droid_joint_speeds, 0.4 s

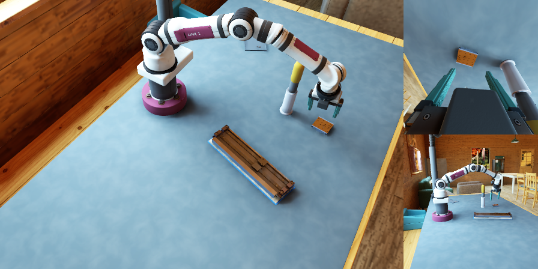R joints -11 61 54 3 71 65, 541 192 87, 3 35 -93, -99 -9 -7, 74. Camera 606 -670 946, -33 51 -80, 84 55 0

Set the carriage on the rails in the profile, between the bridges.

[0.09, 0.35, -0.26, 0.33, -0.05, 0.19, 0.08]
